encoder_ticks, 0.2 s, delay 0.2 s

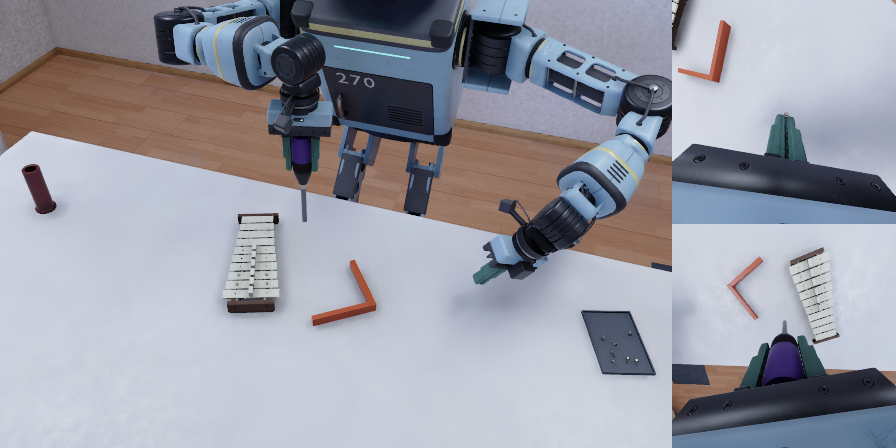R joints 130 18 -85 93 -80 97 -119, 494 -35 268, 4 1 -100, 26 -96 0, 38. L joints 116 71 -106 99 118 -59 51, 474 331 64, 0 -53 -85, -58 69 -43, 2. Torso joints 385. Base. Camera 1372 341 965, -70 -25 -67, -33 94 0
3533,2250,1085,3106,1135,3150,694,38,3363,2851,842,3175,3393,1375,2623,2,385,0,0,2048

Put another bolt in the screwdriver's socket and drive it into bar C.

3538,2249,1088,3105,1138,3154,695,1,3325,2780,846,3204,3539,1500,2756,0,382,0,0,2048
